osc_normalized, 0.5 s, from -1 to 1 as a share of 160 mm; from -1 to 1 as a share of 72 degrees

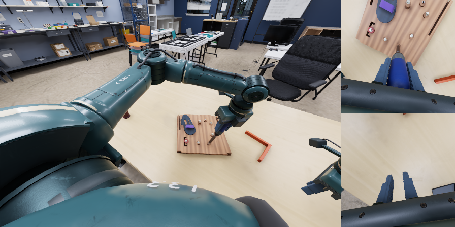R 440 -260 131, 0 0 -100, 87 -49 0, 21. L 477 49 179, 6 15 -99, 71 -70 -6, 32. Base. Head 35 43. Camera 97 48 553, 60 42 -68, 57 -82 0

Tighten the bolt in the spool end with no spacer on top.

[0.000, 0.000, 0.000, 0.000, 0.000, 0.000, 0.61, 0.004, 0.005, -0.012, 0.000, 0.000, 0.000, 1.00, 0.000, 0.000, 0.000, 0.000, 0.000]
